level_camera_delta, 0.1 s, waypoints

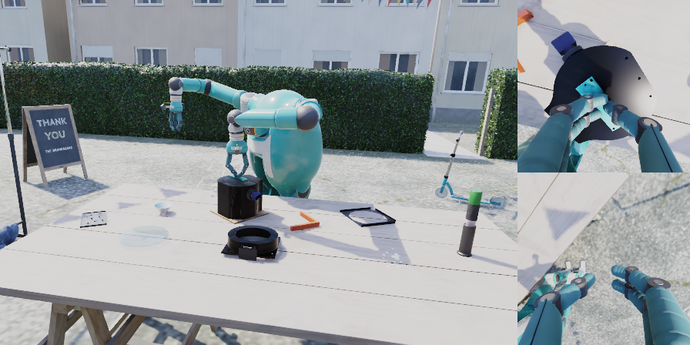R -438 289 1953, 0 100 0, -61 0 79, 22, tips 0 -21 146, 12 18 146, -12 19 147. L -77 404 1477, 4 100 2, -100 4 -2, 0, tips 0 8 145, 12 -3 144, -12 -9 146. Base. Camera 587, 1 26 97, 100 -3 0

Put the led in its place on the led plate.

R500500500499500499499t500501500i500500500m500500500 L500508500500500500500t500494498i500502499m500512494 B500500500
